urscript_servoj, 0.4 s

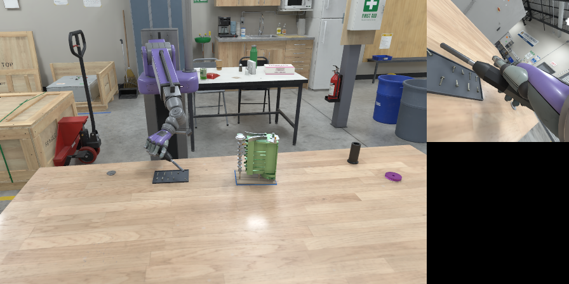R joints -13 66 55 -72 -45 85, 675 8 55, 25 -33 -91, 81 -44 38, 0, tips 66 96 79, 21 44 88, 5 35 83, -11 31 77, -27 39 73. Torso joints 679. Base. Camera 1829 171 659, -91 7 -42, 8 100 -1
servoj([-0.2249, 1.1453, 0.055, -1.2482, -0.7796, 1.4881])
rq_move(255)
set_thumb([0.066, 0.096, 0.079])
set_index([0.021, 0.044, 0.088])
set_middle([0.005, 0.035, 0.083])
set_ring([-0.011, 0.031, 0.077])
set_little([-0.027, 0.039, 0.073])
set_torso([0.679])
set_base([0.000, 0.000, 0.0000])

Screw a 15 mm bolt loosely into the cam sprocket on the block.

servoj([-0.2069, 1.2417, 0.071, -0.8191, -0.9416, 1.2113])
set_thumb([0.064, 0.095, 0.080])
set_index([0.021, 0.042, 0.084])
set_middle([0.005, 0.034, 0.077])
set_ring([-0.011, 0.031, 0.073])
set_little([-0.027, 0.039, 0.071])
set_base([0.000, 0.000, 0.0001])
